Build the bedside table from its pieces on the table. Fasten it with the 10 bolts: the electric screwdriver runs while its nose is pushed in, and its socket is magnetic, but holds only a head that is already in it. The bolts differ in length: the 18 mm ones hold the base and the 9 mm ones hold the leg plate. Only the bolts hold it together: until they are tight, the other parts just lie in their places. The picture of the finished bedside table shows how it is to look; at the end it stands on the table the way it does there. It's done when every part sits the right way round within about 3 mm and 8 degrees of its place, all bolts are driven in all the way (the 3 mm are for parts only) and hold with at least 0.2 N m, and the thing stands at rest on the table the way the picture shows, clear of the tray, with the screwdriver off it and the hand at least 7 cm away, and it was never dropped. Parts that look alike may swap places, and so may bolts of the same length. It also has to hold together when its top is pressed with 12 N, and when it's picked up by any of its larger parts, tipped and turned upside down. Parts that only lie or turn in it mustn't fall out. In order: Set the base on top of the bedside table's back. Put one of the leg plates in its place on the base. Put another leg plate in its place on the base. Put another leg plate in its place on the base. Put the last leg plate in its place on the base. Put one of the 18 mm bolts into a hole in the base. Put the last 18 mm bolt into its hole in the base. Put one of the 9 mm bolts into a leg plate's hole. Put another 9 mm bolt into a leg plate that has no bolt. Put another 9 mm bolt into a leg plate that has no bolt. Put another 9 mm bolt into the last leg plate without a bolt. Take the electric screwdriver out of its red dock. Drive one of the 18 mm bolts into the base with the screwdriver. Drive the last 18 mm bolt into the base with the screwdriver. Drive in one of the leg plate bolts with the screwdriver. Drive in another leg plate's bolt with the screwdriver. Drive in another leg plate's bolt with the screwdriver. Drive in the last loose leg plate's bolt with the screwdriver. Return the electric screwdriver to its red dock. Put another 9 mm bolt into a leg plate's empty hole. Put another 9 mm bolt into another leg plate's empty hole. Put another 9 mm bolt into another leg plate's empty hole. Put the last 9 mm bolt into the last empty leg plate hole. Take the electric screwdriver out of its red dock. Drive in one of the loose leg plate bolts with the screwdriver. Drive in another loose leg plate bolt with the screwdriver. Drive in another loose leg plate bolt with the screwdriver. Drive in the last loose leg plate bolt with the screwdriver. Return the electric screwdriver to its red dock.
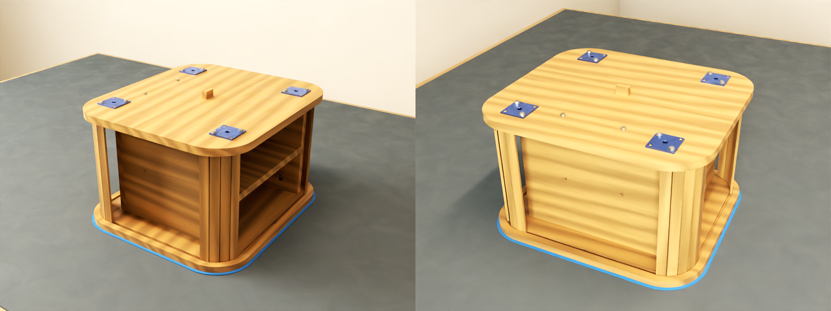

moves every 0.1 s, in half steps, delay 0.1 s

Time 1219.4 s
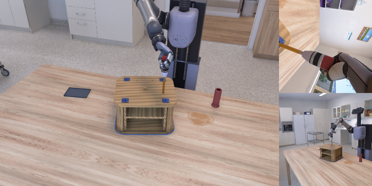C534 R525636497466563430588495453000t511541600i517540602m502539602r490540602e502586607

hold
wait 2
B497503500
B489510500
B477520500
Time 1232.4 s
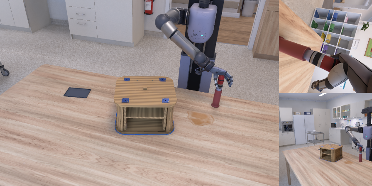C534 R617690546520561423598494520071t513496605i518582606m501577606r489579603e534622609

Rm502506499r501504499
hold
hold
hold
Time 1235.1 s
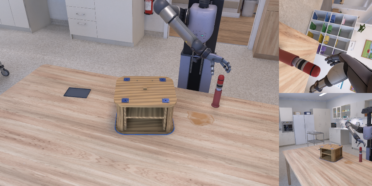C534 R613676560520561423598494520079t512493604i518585605m504585605r490586602e531603617

done
